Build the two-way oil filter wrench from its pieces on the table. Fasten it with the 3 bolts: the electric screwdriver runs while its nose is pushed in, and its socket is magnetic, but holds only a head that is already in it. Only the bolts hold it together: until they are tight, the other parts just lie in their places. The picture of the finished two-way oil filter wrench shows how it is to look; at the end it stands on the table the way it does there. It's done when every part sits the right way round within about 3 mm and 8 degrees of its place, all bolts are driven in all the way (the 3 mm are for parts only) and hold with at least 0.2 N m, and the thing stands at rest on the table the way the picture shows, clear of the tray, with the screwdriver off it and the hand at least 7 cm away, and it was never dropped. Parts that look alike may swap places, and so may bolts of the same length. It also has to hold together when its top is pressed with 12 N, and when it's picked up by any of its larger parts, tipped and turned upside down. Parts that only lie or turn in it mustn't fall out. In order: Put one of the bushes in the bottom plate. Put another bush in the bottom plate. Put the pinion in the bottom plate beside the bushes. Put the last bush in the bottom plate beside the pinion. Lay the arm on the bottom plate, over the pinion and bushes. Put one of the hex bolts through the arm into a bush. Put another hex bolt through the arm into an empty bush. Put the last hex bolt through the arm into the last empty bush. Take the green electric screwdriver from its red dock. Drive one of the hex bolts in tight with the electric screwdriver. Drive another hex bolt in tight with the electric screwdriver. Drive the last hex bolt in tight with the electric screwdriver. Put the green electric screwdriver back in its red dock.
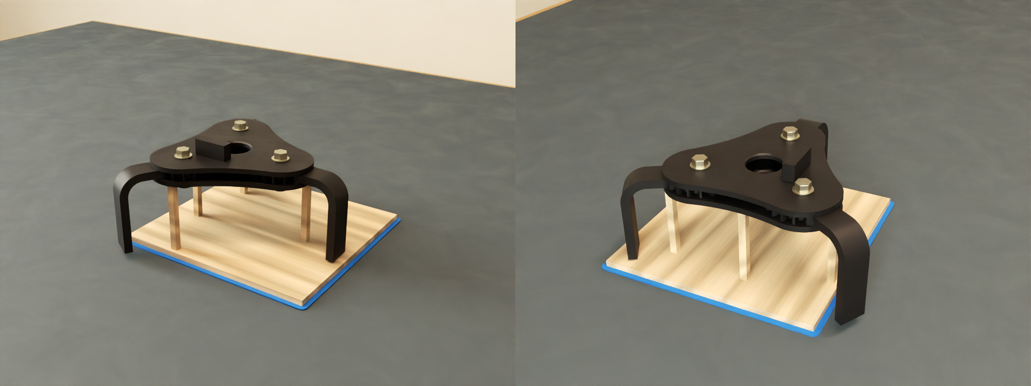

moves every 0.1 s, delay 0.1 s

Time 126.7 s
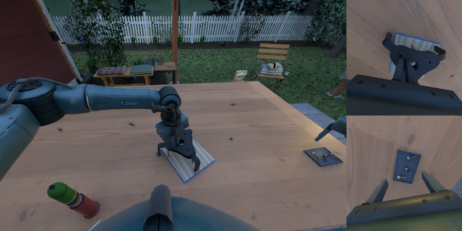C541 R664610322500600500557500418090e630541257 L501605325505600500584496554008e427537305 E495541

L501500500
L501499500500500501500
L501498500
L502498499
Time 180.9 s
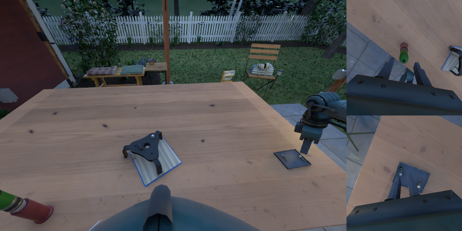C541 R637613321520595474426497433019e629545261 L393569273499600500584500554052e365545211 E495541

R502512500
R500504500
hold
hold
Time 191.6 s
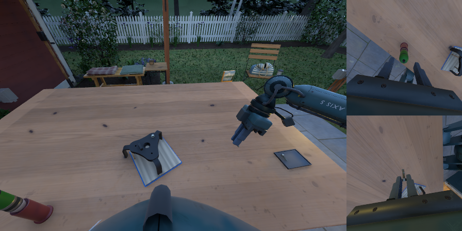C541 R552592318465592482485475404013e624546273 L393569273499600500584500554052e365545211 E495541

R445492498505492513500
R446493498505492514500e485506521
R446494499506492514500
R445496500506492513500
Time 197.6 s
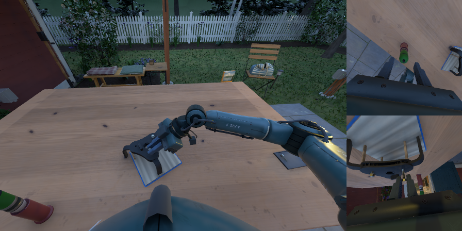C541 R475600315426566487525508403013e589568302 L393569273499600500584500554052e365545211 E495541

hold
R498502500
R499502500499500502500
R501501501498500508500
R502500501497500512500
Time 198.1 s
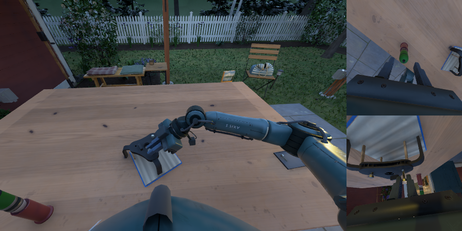C541 R475600315425565486525507403013e589568302 L393569273499600500584500554052e366545211 E495541

R503500501497500514500
R503500501498500512500
hold
hold
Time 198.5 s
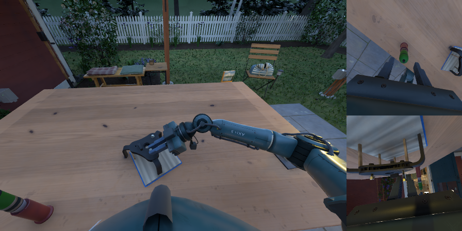C541 R476600315415550484523508403013e593575296 L393569273499600500584500554052e365545211 E495541

R500500500500500500500
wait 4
R500501500
R500503500
R500504500
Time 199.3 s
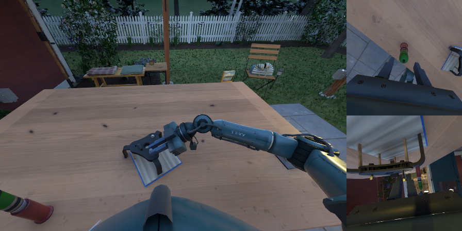C541 R476600315415549484523508403013e593576295 L393569273499600500584500554052e366545211 E495541

R500505500
R500505500
R500504501
R500502501
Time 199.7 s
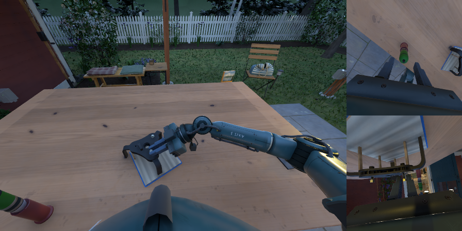C541 R476602315415549484523508403013e593577294 L393569273499600500584500554052e366545211 E495541

hold
hold
R500500500
hold
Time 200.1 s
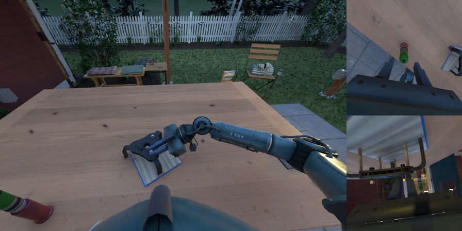C541 R476603315415549484523508403013e593577294 L393569273499600500584500554052e366545211 E495541

hold
hold
hold
hold
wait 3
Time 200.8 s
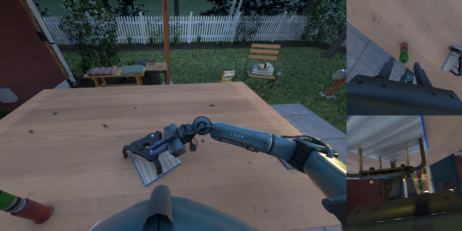C541 R476603315415549484523508403013e593577294 L393569273499600500584500554052e366545211 E495541

hold
hold
hold
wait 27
R500500500500500500514
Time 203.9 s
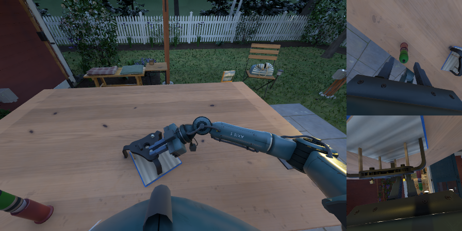C541 R476603315415549484523508403013e593577294 L393569273499600500584500554052e366545211 E495541

R500500500500500500508
hold
hold
hold
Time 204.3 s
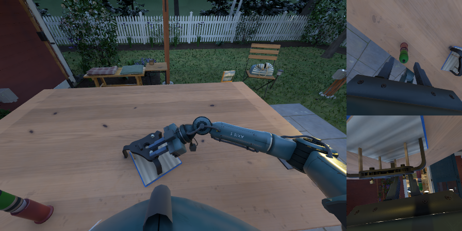C541 R476602315415549484523508403021e593577294 L393569273499600500584500554052e366545211 E495541

hold
R502495500499500500500
R505485500498501499500
R514480501496502496500
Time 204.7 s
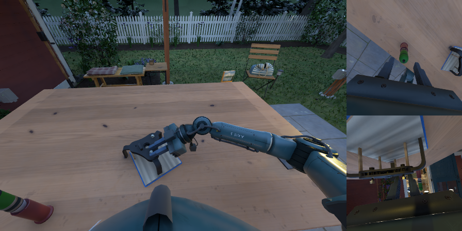C541 R477602315415549483523508403021e593577294 L393569273499600500584500554052e366545211 E495541

R528484501492504491500
R538490502489506489500
R542492502488506488500
R543493502488506488500
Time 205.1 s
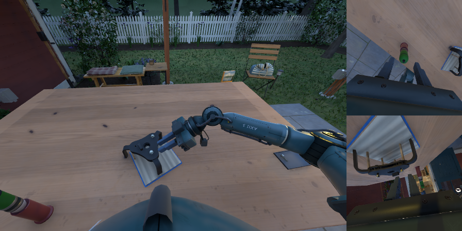C541 R487595316419557483517495402021e600569294 L393569273499600500584500554052e366545211 E495541

R543494503488507488500
R544496503488508487503
R544498502489508487500e520479488
R545499502490508487500
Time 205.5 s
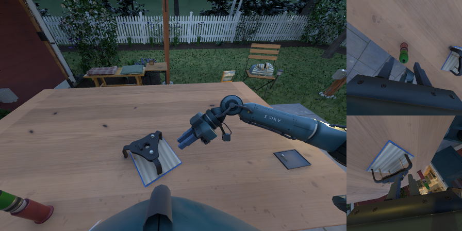C541 R508593317430569480502473404024e612558287 L393569273499600500584500554052e365545211 E495541

R545500502491509487496
R546501503491509487495
R546502502491509487500
R546503502491510487500
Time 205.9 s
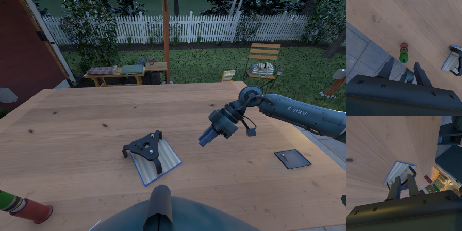C541 R528592318441578478483462409019e619552280 L393568273499600500584500554052e365545211 E495541

R546504503492510487500
R545504503492510486500
R544504503492510486500
R544505503493510486500
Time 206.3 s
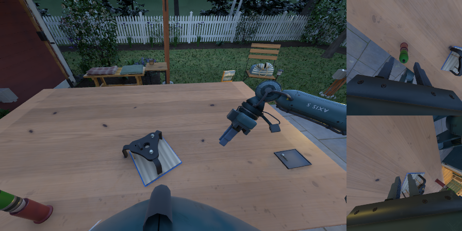C541 R545594319452585477464457417019e622549275 L393568273499600500584500554052e365545211 E495541

R545506503493510487500
R546507502493511486500
R546507502494511486500e505492491
R544507502494511486500
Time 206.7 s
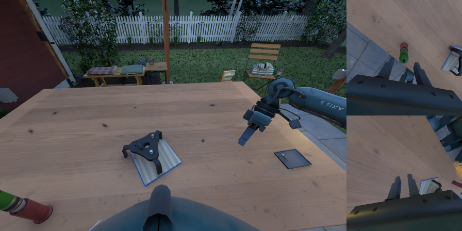C541 R567597320467591473441458431019e625546270 L393568273499600500584500554052e365544211 E495541

R545507503494511486500
R544509502495511486503
R544510502496511486500
R545512502496511486497
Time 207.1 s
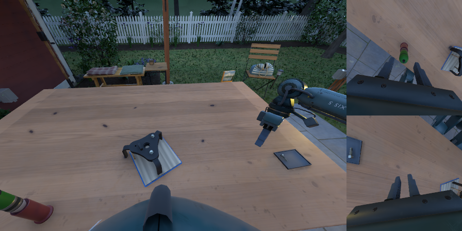C541 R584600321480593470425466443021e626545268 L393569273499600500584500554052e365545211 E495541

R544513502497511486500
R543514503498512486500
R542515503499511486500
R541517503499511486500
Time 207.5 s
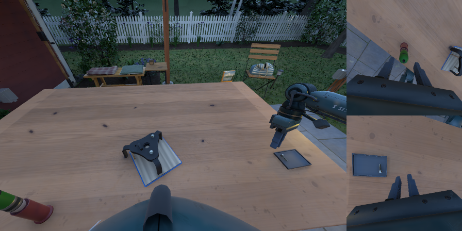C541 R603605322494595468411480459018e627545267 L393569273499600500584500554052e365545211 E495541

R539519502499511486500
R530522501499508488500
R516523500500504494500
R505518500500502498500
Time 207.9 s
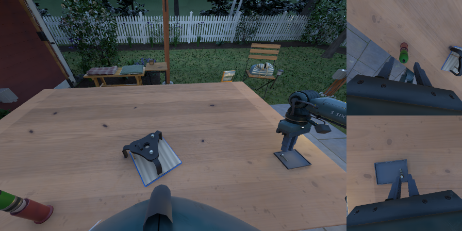C541 R619614323507594466404498473018e626547268 L393569273499600500584500554052e365545211 E495541

R501508500
hold
hold
hold
hold
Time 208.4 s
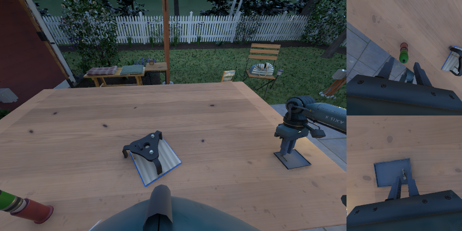C541 R621618323508594466403499475018e626548268 L393569273499600500584500554052e365545211 E495541

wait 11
R500502500500501500500
R499504501500502500500
R499505501500502500500
R499505500501502500500
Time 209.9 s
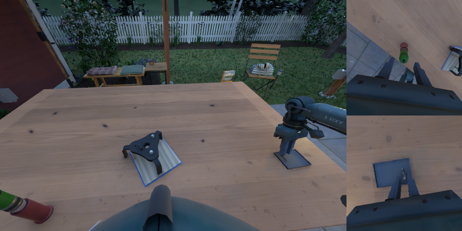C541 R621619323507594466403499477018e626549269 L393569273499600500584500554052e365545211 E495541

R500505500
R500504500
R500505501
R500505500
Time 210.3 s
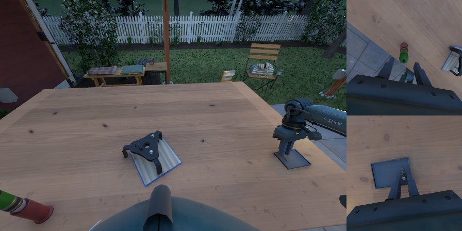C541 R620621323507594467402499478018e626549269 L393569273499600500584500554052e365545211 E495541

R501503500
R502501500
R503500501
R503500501
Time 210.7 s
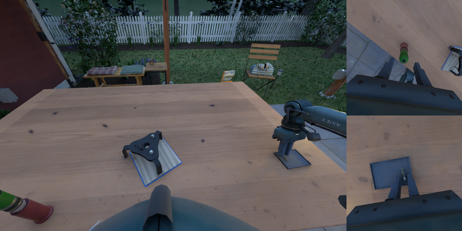C541 R621622323507594467402499478018e625550269 L393569273499600500584500554052e365545211 E495541

R502501501
hold
R500502500
R500503499
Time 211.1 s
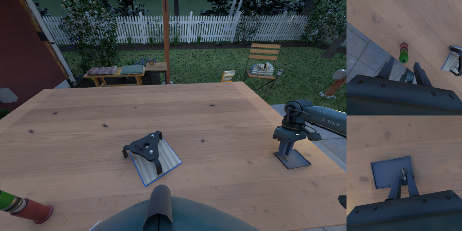C541 R622623323507594467402499478018e625550269 L393569273499600500584500554052e365545211 E495541

R500504499
R500503500
R500503500
R500503500
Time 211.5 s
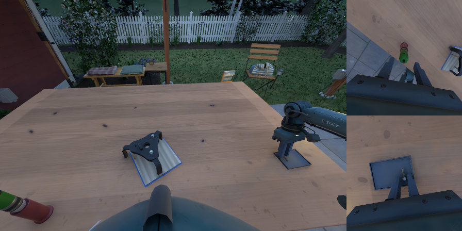C541 R622624323507594467402499478018e625550269 L393569273499600500584500554052e366545211 E495541

R500500500
hold
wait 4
R500500500500500500482
hold
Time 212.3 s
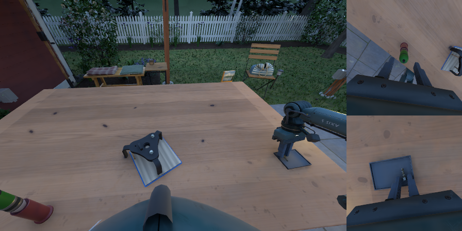C541 R622624323507594467402499478018e625550269 L393569273499600500584500554052e365545211 E495541

hold
hold
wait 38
R500498500
R498489500500499500500
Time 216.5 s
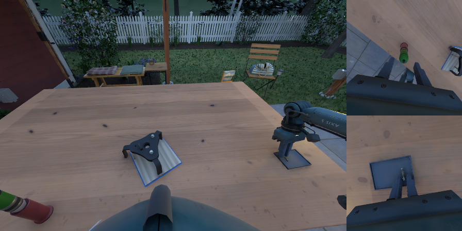C541 R622624323507594467402499478013e625550269 L393569273499600500584500554052e365545211 E495541

R493479500500498502500
R478476500501495506500
R462477500502492510500
R454479501503490512500
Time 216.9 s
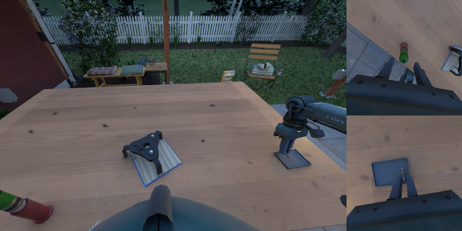C541 R617617323505595468403496474013e626548268 L393569273499600500584500554052e365545211 E495541

R452479500503489513500
R451480500504489513500
R451481501505490512500
R451483501505490512500
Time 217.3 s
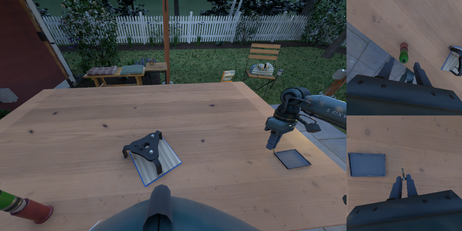C541 R594607323491596473412480457013e626547268 L393569273499600500584500554052e365545211 E495541

R450484501505489512500
R449485500506489512500
R449486500507489511500
R449488500507490511500e494500512
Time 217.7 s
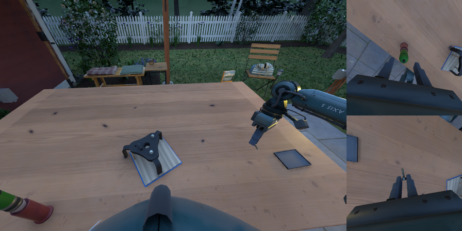C541 R573600324479595479424470442013e625548271 L393569273499600500584500554052e365545211 E495541

R449489501507490511500
R449489501507490511500
R449490501508490511500
R448490501508490511500
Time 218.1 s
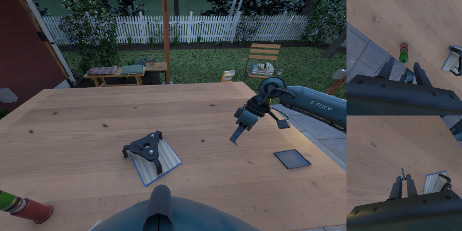C541 R554595324468594484437467429013e622548276 L393569273499600500584500554052e365545211 E495541

R448490501508490511500
R448491500509490510500
R448492500509490510500
R447492500509490511500e480506521
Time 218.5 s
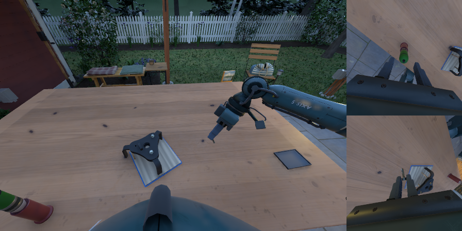C541 R531591324456589490454468417013e616552285 L393569273499600500584500554052e365545211 E495541

R448493500509490511500
R449494500510491510500
R449496500510491510500
R448497500510491510500
